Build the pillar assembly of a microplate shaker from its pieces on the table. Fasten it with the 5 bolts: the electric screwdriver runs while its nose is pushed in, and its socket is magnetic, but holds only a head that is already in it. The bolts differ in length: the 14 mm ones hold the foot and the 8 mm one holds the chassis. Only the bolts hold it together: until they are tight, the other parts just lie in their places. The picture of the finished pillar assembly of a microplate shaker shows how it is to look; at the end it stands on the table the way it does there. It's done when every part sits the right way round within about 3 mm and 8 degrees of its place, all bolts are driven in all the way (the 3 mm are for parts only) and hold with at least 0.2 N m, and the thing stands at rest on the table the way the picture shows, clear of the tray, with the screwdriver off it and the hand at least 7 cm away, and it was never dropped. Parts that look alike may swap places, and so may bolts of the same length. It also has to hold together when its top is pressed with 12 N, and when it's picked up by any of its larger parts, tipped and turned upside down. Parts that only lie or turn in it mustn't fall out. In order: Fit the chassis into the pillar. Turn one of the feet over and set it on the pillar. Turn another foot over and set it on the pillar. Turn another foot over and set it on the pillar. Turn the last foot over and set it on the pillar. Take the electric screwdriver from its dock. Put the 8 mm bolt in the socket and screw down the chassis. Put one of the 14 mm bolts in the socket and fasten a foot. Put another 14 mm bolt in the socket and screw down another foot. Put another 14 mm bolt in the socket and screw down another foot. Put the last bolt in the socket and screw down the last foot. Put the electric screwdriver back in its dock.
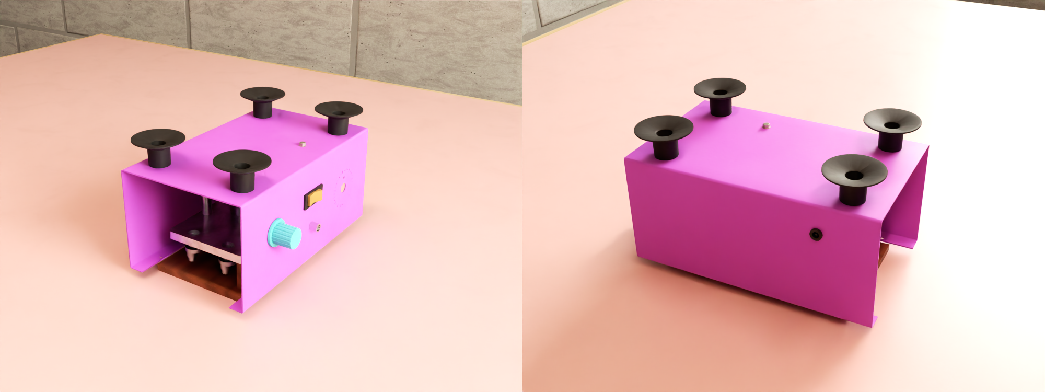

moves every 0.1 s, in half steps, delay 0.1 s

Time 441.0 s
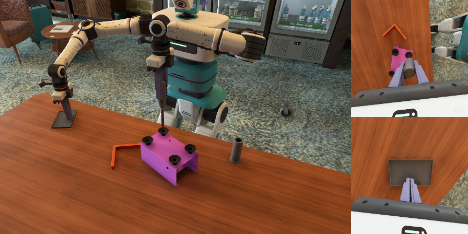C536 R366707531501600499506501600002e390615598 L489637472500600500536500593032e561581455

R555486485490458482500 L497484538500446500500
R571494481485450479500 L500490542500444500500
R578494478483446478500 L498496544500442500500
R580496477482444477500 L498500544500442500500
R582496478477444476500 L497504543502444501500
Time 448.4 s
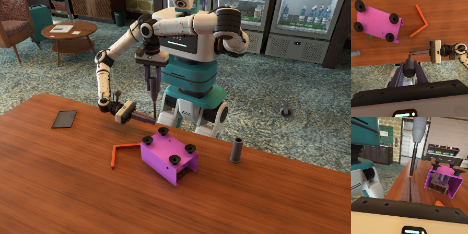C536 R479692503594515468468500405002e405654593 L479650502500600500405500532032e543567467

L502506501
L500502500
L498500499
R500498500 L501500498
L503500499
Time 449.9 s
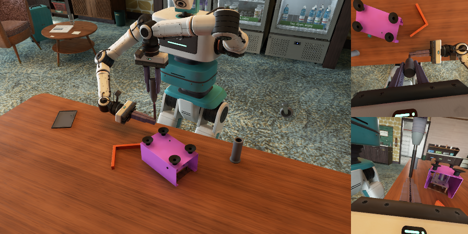C536 R479692503594515468468500405002e405654593 L478651502501600500405501532032e542568467

hold
hold
hold
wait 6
L500500500499510502500
L500500500499552502500
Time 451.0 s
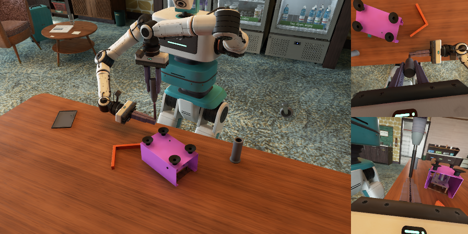C536 R479692503594515468468500405002e405654593 L479651502500600500405500532032e542567467

L500500500500596500500
L498500499500614500500
R500500500498500499500 L501500498502614501500
L501502498502614501500e500528486
L500502500499616502500
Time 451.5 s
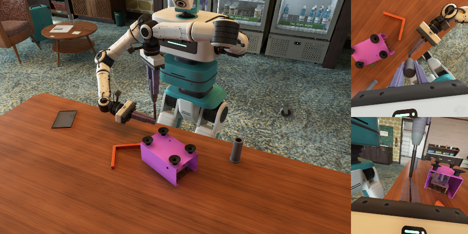C536 R479692503594514468468500405002e405654593 L478651502500600500458500591032e542575463

L499500502499616502500
L499498502500604500500
L498498499500562500500
L500498500500522500500
L500498500
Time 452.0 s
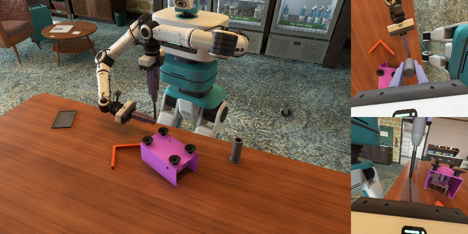C536 R479692503594514468468500405002e406654593 L478651503500600500547500588032e540581460

L500498500499500502500
hold
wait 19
R500500500500500500514
R500500500500500500512
hold
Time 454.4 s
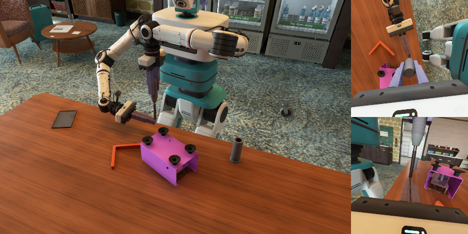C536 R479692503594514468468500405001e406654593 L478651503500600500548500588032e541581460

hold
hold
hold
hold
R493498503
R484498507502500501500 L500496500
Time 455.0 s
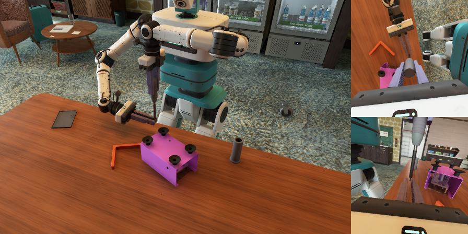C536 R479692503594514468468500405013e406654593 L478651503500600500548500588032e541581460

R471496512503500502500 L501488498
R457494516510500504500 L501476494
R442494518522504507500 L503460481
R431496523534508510500 L509448463
R422496527546512513500 L517446442
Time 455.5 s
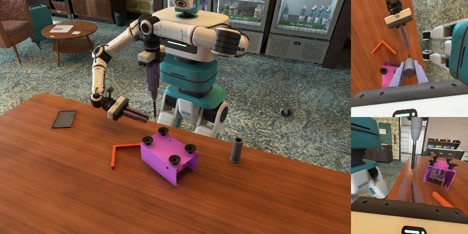C536 R467691507592522468465510407013e402649597 L479645500500600500548500588032e542580460

R416498528553514517500 L524450428
R416498528553518517500 L528456414
R417500531553520517500 L531464406e556498490
R416502532553524517500 L531472406
R413504530552526519500 L531480406
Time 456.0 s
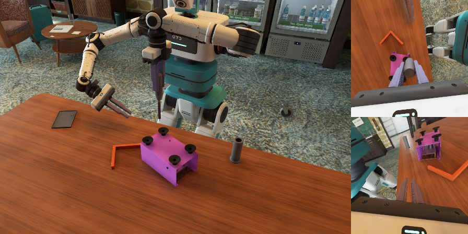C536 R445690514581551471447545428013e394633604 L486633478499600500548500588032e556578457

R413504533549528519500 L529484405
R410502534547532520500 L530486403
R410502534544534520500 L532486404
R412500532543536522500 L532488404
R409502533540538523500e496468510 L529498405
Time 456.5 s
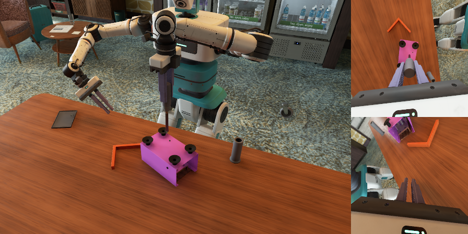C536 R420691523562575478422556471013e392622609 L495629452500600500548500588032e567581455

R409504533537540523500 L526510405
R410502534536542525500 L521520414
R412502535533544526500 L517526428
R414502536531546526500 L511524453e501506498
R414504536528546527500 L505518477
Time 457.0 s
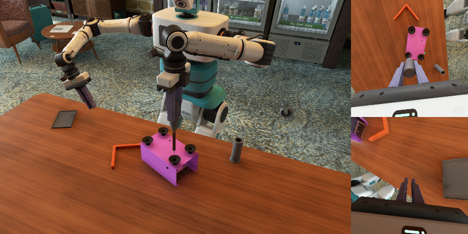C536 R396692532535593487410537522013e392616612 L501634429500600500548500588032e570586454

R410508534522548528500 L500508493
R412512532520548529500
R420516526518544528500
R436520519513538525500
R457520513508526517500
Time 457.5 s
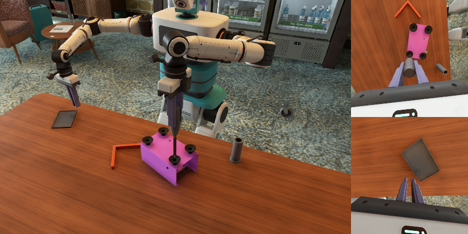C536 R373695540507600497423507564013e392614613 L501636427500600500548500588032e570586454

R476516508505514510500
R489510503503506507500
hold
hold
hold
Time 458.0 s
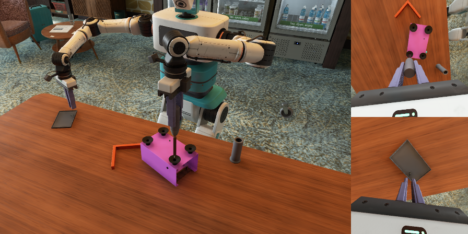C536 R368698542500600500430500571013e392615611 L501636427500600500548500588032e570586454

hold
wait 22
L500502500
L500508500
L502512501
L501516503
